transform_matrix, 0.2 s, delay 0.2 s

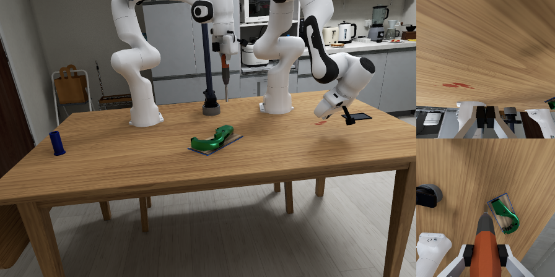R 278 54 325, 0 1 -100, 97 26 0, 31. L 425 463 76, -48 -25 -84, 47 -88 0, 3. Camera 1608 -130 519, -92 6 -38, 9 99 -7
right matrix: -0.257 0.966 0.001 0.278 0.966 0.257 0.009 0.054 0.008 0.004 -1.000 0.325; gripper: 0.031
left matrix: 0.740 0.468 -0.483 0.425 0.394 -0.884 -0.252 0.463 -0.545 -0.004 -0.838 0.076; gripper: 0.003

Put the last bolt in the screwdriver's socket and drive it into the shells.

right matrix: -0.257 0.966 0.002 0.278 0.966 0.257 0.010 0.054 0.009 0.004 -1.000 0.326; gripper: 0.000
left matrix: 0.540 0.642 -0.545 0.425 0.444 -0.767 -0.463 0.361 -0.715 0.008 -0.699 0.080; gripper: 0.000
